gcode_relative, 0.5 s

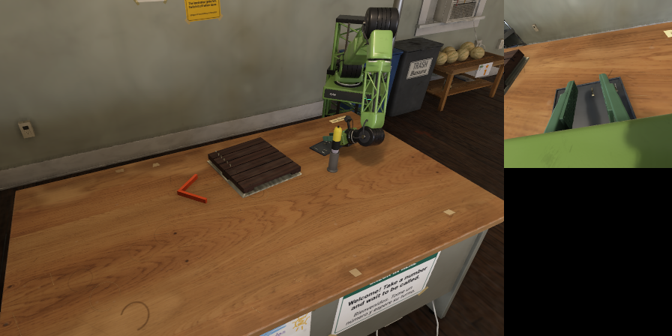R 731 16 47, -41 -83 -39, -90 44 0, 38. Base. Camera 2251 253 876, -77 -32 -56, -38 93 -1

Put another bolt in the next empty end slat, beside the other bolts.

G91 G1 X0.5 Y3.6 Z-12.0 A-0.2 B0.1 C0.5 S35.5
